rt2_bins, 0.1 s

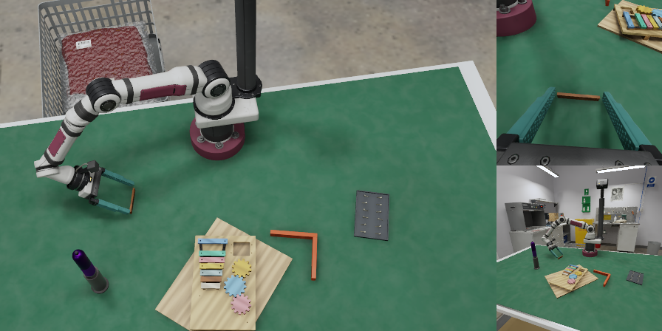R 181 -287 32, 15 74 -65, 98 -19 1, 80. Camera 978 -49 1504, -50 7 -87, 16 99 -1

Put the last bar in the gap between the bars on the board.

0 128 128 126 128 128 128 0
